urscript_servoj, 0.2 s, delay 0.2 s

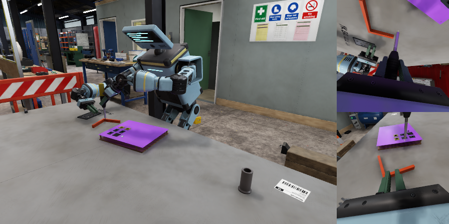R joints 88 21 -43 47 -73 91 -95, 615 -122 77, -21 85 -48, 95 29 10, 13. L joints 112 34 -80 90 87 -52 -6, 635 57 182, 35 -60 -72, 86 50 0, 30. Torso joints 368. Base. Camera 1184 1174 523, -66 -68 -32, -71 70 0
servoj([1.5354, 0.3578, -0.7486, 0.8238, -1.2758, 1.5861, -1.6651]) # right
rq_move(225) # right
servoj([1.9553, 0.5969, -1.3899, 1.5727, 1.5251, -0.9096, -0.1016]) # left
rq_move(185) # left
set_torso([0.368])
set_base([0.000, 0.000, 0.0000])

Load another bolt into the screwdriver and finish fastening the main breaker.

servoj([1.6543, 0.4831, -0.9284, 0.9653, -1.5216, 1.6935, -1.8496]) # right
rq_move(240) # right
servoj([1.9413, 0.7453, -1.4074, 1.6127, 1.4386, -0.8608, 0.0323]) # left
rq_move(254) # left
set_torso([0.367])
set_base([0.000, 0.000, -0.0001])
